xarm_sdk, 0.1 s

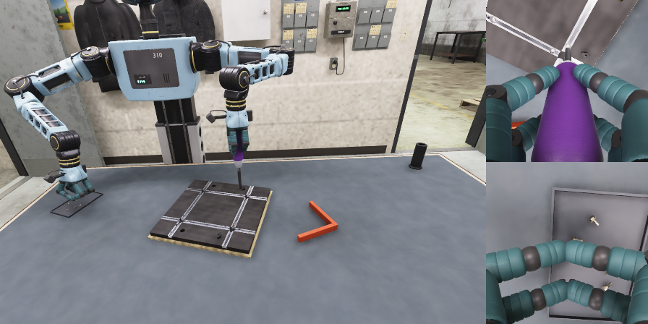R 421 -255 29, 18 -5 -98, -26 -97 0, 0, tips 19 -6 107, 19 5 107, -19 5 107, -19 -5 107. L 411 336 206, 0 -1 -100, -97 -23 0, 11, tips 21 13 130, 19 -14 130, -19 -7 128, -19 8 128. Base. Camera 1162 385 548, -89 -4 -46, -2 100 -5
right.set_servo_cartesian([420.8, -255.0, 28.7, -180.0, -10.9, -15.0])
right.set_gripper_position(0)
right.move_thumb(18.6, -5.6, 107.5)
right.move_index(18.6, 4.9, 106.9)
right.move_middle(-18.6, 5.3, 107.2)
right.move_ring(-18.6, -5.0, 107.3)
left.set_servo_cartesian([410.9, 335.9, 205.6, 179.8, -0.8, -77.0])
left.set_gripper_position(82)
left.move_thumb(20.7, 12.8, 129.8)
left.move_index(18.6, -14.2, 130.0)
left.move_middle(-18.6, -6.7, 127.8)
left.move_ring(-18.6, 7.8, 128.4)
base.move(0.0, 0.0, 0.0)

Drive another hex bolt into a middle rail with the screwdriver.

right.set_servo_cartesian([418.7, -255.4, 29.3, -180.0, -10.9, -18.0])
right.set_gripper_position(1)
right.move_thumb(18.6, 0.1, 102.9)
right.move_index(18.6, -3.4, 100.3)
right.move_middle(-18.6, -3.2, 100.1)
right.move_ring(-18.6, 3.7, 100.3)
left.set_servo_cartesian([409.1, 321.8, 207.9, 178.6, -3.8, -72.9])
left.set_gripper_position(0)
left.move_thumb(18.6, -0.3, 124.4)
left.move_index(17.6, 6.8, 120.0)
left.move_middle(-19.6, 7.3, 119.8)
left.move_ring(-19.6, -6.2, 121.1)
base.move(0.0, -0.1, 0.0)
